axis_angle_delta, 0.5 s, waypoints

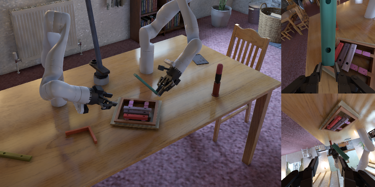R 542 -263 264, 1 87 -49, -96 14 23, 50. L 521 54 178, 0 -76 -65, -94 22 -26, 31. Camera 1621 -916 1126, -66 51 -55, 60 80 2

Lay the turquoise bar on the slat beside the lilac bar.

right position: -3.7 -11.4 -5.0; rotation: -0.88 0.37 -0.28 22.0; gripper: 5.2
left position: -4.3 1.4 -4.8; rotation: 0.90 -0.26 -0.35 31.7; gripper: 0.0
